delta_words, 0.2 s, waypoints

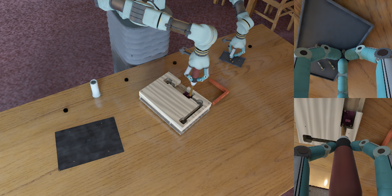R 237 785 775, 1 100 0, 92 -1 38, 26, tips 0 -22 144, 21 12 145, -15 9 143. L 575 998 1186, 0 100 0, -41 0 91, 9, tips 0 12 132, 11 -6 133, -11 -6 132. Base. Camera 1002, 1 77 64, 100 -1 0

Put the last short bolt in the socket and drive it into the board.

R up 1 close 15t498523488i469480478m525487482 L down 1 tipaway 0 open 1t500500500i500500500m500500500 B500500500
